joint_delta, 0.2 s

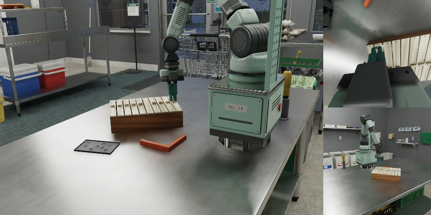R joints 28 39 34 135 -37 22 -94, 311 6 133, -11 13 -98, 76 65 0, 6. Camera -332 1118 513, 51 -80 -31, -85 -53 -3

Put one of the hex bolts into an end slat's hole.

R494516447520458457501494
